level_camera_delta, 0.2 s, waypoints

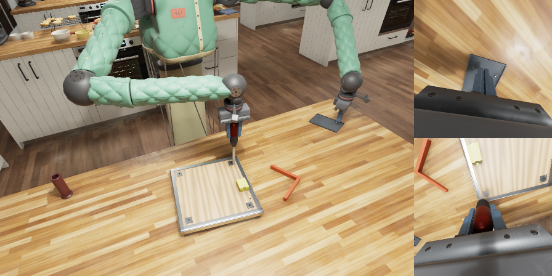R 64 623 778, 0 100 0, -98 0 -20, 32. L 618 776 1047, 0 100 0, -65 0 -76, 2. Base. Camera 821, -4 63 77, 100 7 0

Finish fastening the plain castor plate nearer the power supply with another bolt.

R500487501500500500468 L499489500500500500498 B500500500
